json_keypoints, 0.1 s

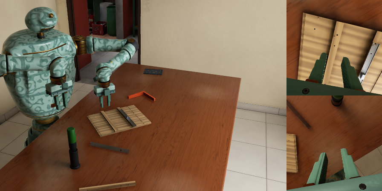R 470 -140 258, 0 0 -100, 0 -100 0, 28. L 366 198 95, 0 0 -100, 33 94 0, 30. Base. Camera 1594 -774 937, -62 65 -45, 72 69 1
{"right": {"points": [470.5, -139.7, 377.8, 470.2, -115.8, 257.8, 470.1, -163.6, 257.8]}, "left": {"points": [365.8, 197.8, 214.6, 374.1, 221.2, 94.6, 357.5, 174.0, 94.7]}, "base": [0.0, 0.0, 0.000]}

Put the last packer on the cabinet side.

{"right": {"points": [470.6, -139.8, 377.8, 470.3, -115.8, 257.8, 470.2, -163.6, 257.8]}, "left": {"points": [365.6, 197.7, 214.6, 374.0, 221.2, 94.6, 357.4, 174.0, 94.6]}, "base": [0.1, -2.9, 0.007]}
